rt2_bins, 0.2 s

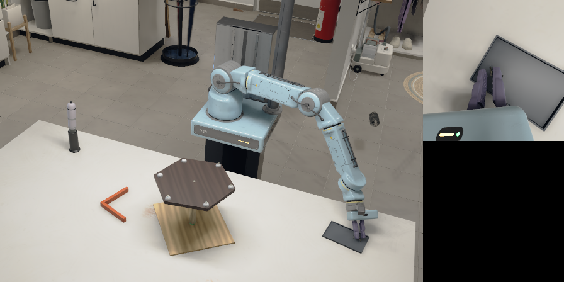R 423 659 21, 60 35 -72, 51 -86 0, 12. Base. Camera 1850 564 1266, -79 -27 -56, -36 93 6

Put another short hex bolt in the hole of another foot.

0 128 128 126 128 128 128 212 128 128 128
